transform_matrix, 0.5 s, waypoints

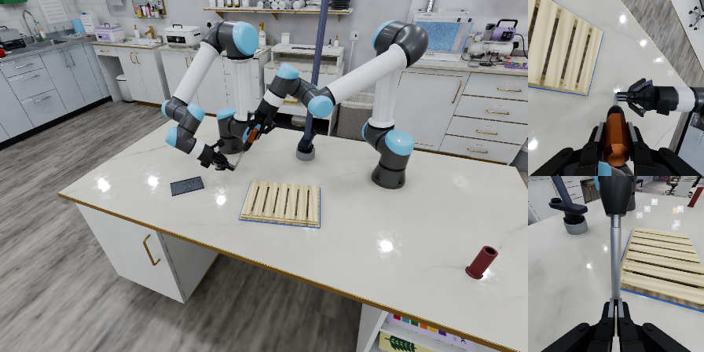R 363 -254 106, -38 67 -63, 87 49 0, 2. L 305 -152 265, 25 -43 -86, 43 -75 50, 29. Camera 1223 292 805, -73 -32 -60, -39 92 -3
right matrix: -0.313 0.869 -0.383 0.363 0.547 0.495 0.675 -0.254 0.776 0.001 -0.630 0.106; gripper: 0.002
left matrix: 0.866 0.430 0.254 0.305 0.499 -0.750 -0.433 -0.152 0.005 0.502 -0.865 0.265; gripper: 0.029

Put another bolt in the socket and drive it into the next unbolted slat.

right matrix: -0.309 0.869 -0.387 0.364 0.542 0.496 0.679 -0.255 0.781 0.000 -0.624 0.104; gripper: 0.000
left matrix: 0.867 0.426 0.259 0.306 0.499 -0.747 -0.440 -0.153 0.006 0.511 -0.860 0.262; gripper: 0.010
